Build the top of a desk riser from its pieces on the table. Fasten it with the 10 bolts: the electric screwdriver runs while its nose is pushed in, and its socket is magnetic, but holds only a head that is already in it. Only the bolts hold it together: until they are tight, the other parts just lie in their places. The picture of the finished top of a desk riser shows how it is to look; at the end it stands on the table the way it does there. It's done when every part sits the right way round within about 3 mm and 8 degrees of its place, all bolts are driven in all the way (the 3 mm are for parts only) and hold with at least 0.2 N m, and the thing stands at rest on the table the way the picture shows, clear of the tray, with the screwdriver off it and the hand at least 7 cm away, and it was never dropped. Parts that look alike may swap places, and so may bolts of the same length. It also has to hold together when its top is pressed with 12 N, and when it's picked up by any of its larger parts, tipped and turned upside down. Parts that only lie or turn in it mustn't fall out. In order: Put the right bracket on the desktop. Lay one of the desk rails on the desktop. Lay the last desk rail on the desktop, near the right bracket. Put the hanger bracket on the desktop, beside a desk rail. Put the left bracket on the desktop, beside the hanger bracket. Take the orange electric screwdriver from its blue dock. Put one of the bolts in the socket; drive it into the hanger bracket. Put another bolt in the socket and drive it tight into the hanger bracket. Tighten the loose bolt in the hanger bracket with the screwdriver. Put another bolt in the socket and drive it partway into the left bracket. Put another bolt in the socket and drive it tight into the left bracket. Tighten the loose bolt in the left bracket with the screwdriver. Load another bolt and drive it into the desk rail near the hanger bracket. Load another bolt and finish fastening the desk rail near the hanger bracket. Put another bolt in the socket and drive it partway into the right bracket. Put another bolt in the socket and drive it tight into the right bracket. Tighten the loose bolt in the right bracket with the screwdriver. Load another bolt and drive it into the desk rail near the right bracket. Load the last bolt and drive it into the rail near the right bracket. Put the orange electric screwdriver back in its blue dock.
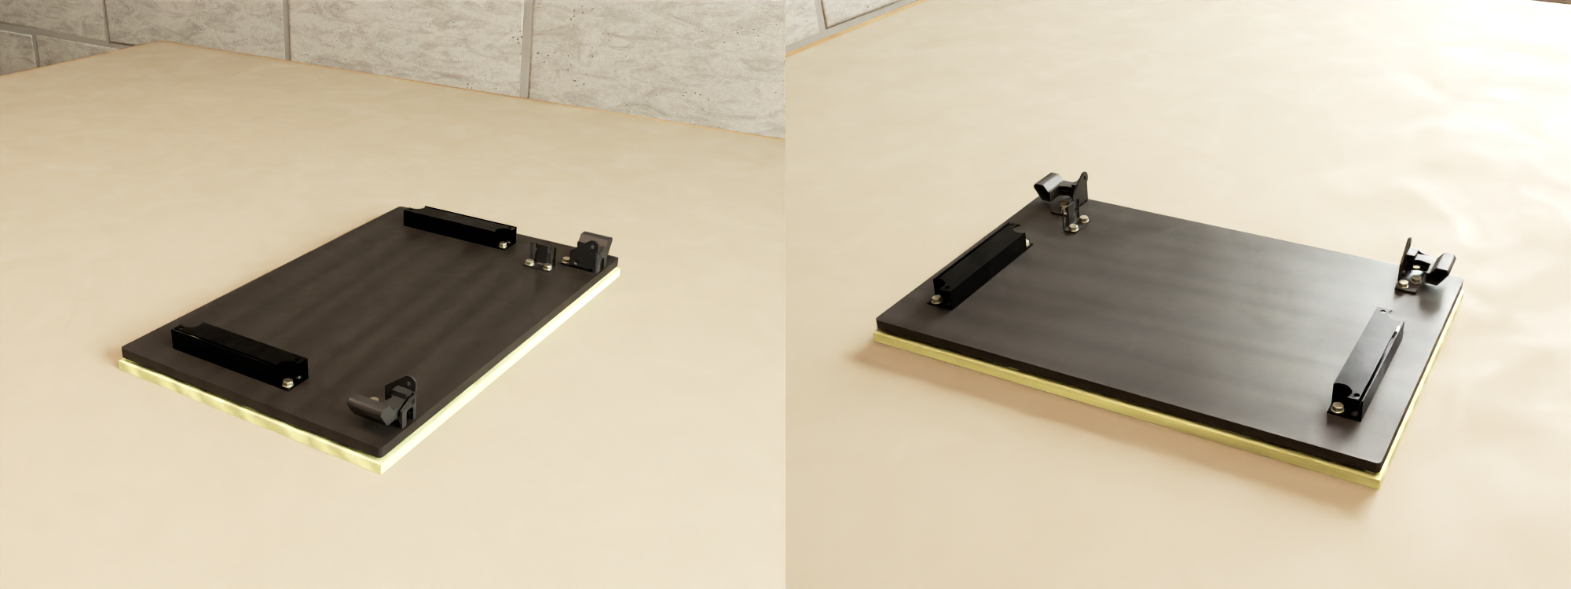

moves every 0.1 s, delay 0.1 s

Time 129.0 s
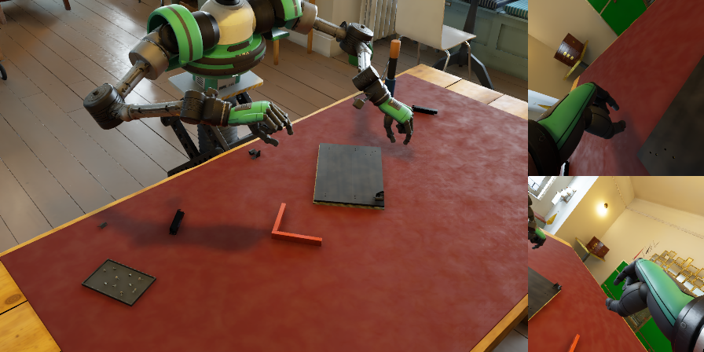C535 R514667533566574492575433501018t516524624i515570625m506544574r490541566l479539559e397671578 L609719615518598504415514550013t515473625i515434625m507457574r490460566l479461560e584675711

L513501532494482500500
L513501532494482500500e500495520
L513501532495481500500
L512501532495481500500
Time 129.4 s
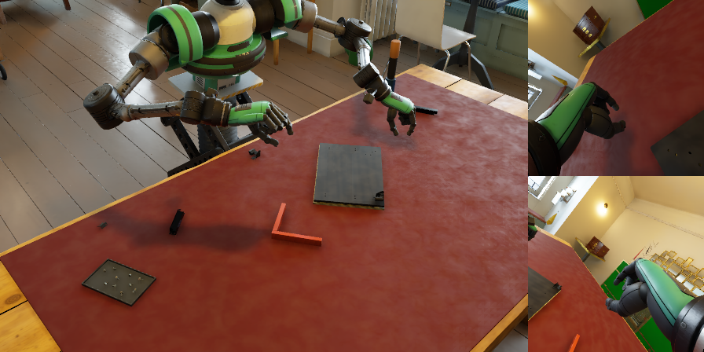C535 R514667533566574492575433501018t516524624i515570625m506544574r490541566l479539559e397671578 L615720629518598500405517524013t515473625i515434625m507457574r490460566l479461560e584675720

L512501532495481500500
L513501532495482500500
L514501533495482500500
L513501533495481500500
